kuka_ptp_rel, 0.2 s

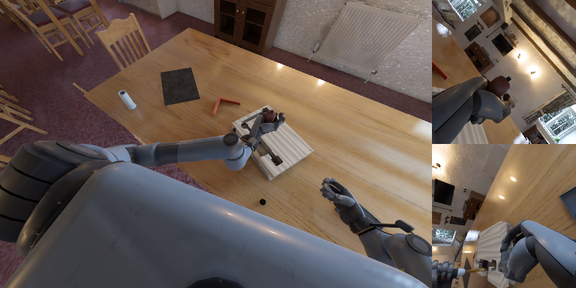R joints -49 52 11 124 131 -29 27, 360 -286 121, 35 94 1, 77 -29 -56, 0, tips 18 39 107, 24 50 109, 6 43 72, -13 41 64. L joints 16 33 -55 124 131 43 -14, 488 -88 227, 47 -88 4, -88 -47 -2, 0, tips 38 -60 104, 24 -37 70, 6 -36 69, -12 -33 63. Torso joints 672. Base. Head 21 62. Camera 111 23 648, 43 17 -88, 36 -93 0

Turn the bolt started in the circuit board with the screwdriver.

R: PTP_REL {A1 0.04, A2 0.07, A3 -0.06, A4 0.02, A5 -0.03, A6 0.09, A7 0.06}
L: PTP_REL {A1 2.66, A2 4.87, A3 0.19, A4 0.19, A5 4.31, A6 -8.12, A7 2.34}
L: SET_index({index_x 0.0, index_y -1.0, index_z 0.0})
L: SET_middle({middle_x 0.0, middle_y 0.0, middle_z -1.0})
